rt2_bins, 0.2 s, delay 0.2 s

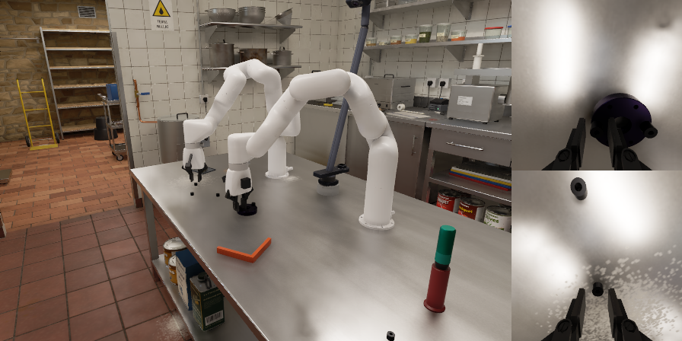R 481 -430 46, 0 0 -100, 79 -61 -1, 30. L 453 -18 44, 0 0 -100, -99 -13 0, 30. Camera 1022 1076 584, -48 -82 -31, -86 51 -2

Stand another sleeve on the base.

0 128 128 128 128 128 128 169 128 143 142 128 128 131 170
